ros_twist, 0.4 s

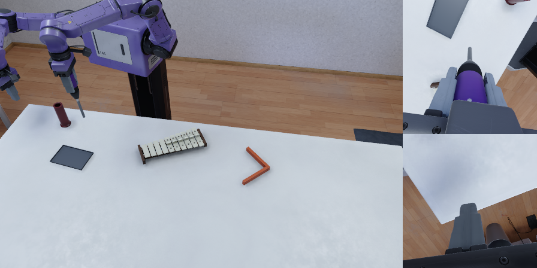R 520 -238 162, -1 0 -100, 100 0 -1, 0. L 494 88 301, 1 0 -100, -92 -40 0, 37. Base. Camera 1191 920 1040, -64 -28 -72, -40 92 -1

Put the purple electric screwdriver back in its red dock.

right_twist: {linear: {x: 0.001, y: -0.001, z: -0.001}, angular: {x: 0.00, y: 0.00, z: 0.00}}
right_gripper: {position: 0.000}
left_twist: {linear: {x: -0.051, y: -0.230, z: 0.013}, angular: {x: -0.03, y: -0.02, z: -0.42}}
left_gripper: {position: 0.027}
cmd_vel: {linear: {x: 0.000, y: 0.000}, angular: {z: 0.000}}
